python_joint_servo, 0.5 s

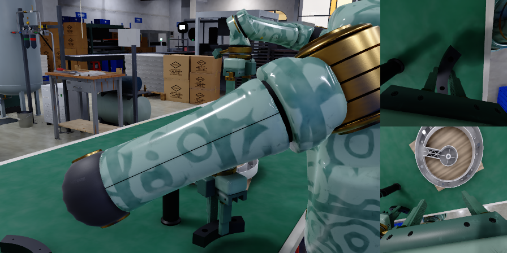R joints 114 56 -89 119 142 -116 104, 435 -233 249, 0 3 -100, -1 -100 -3, 85. L joints 71 32 -88 133 102 -119 25, 315 95 50, 1 -1 -100, -91 40 -1, 27. Torso joints 258. Base. Camera 33 648 417, 52 -82 -25, -84 -54 1
right.servo_j([1.992, 0.972, -1.560, 2.080, 2.471, -2.033, 1.811])
right.gripper.move(0.085)
left.servo_j([1.242, 0.565, -1.532, 2.329, 1.778, -2.078, 0.443])
left.gripper.move(0.027)
torso.move(0.258)
base.move(0.000, 0.000, 0.000)

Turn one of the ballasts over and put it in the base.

right.servo_j([2.000, 0.855, -1.454, 2.109, 2.491, -1.783, 1.935])
right.gripper.move(0.068)
left.servo_j([1.181, 0.681, -1.232, 2.411, 1.829, -1.906, 0.113])
left.gripper.move(0.017)
torso.move(0.259)
